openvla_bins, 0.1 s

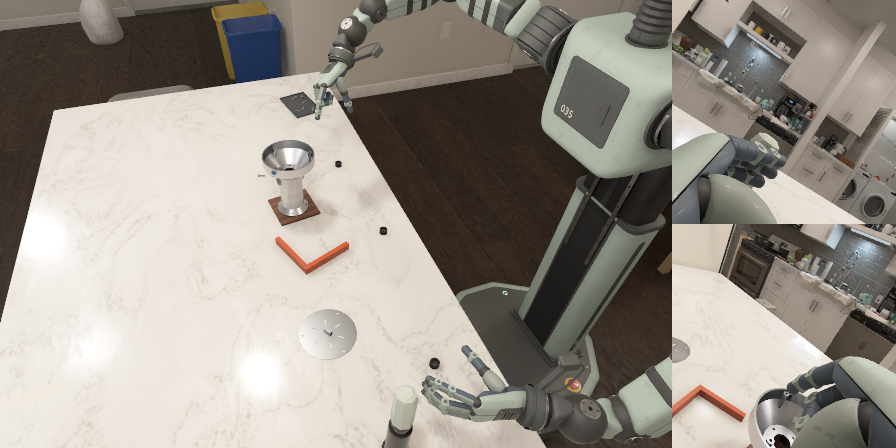R -5 -267 1105, 14 94 32, -78 30 -54, 61, tips 13 -11 103, 13 89 104, 5 37 63, -8 34 55. L 177 223 719, -67 -52 53, 74 -35 58, 81, tips 12 8 104, 18 -87 105, 4 -87 106, -11 -88 102. Base. Camera 1613, -1 -71 -70

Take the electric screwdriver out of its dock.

128 128 128 128 128 128 194 128 128 128 128 128 128 128 128 128 128 128 128 128 139 120 132 110 116 253 128 128 128 128 128 128 128 128 128 128 128 128 128 128 128
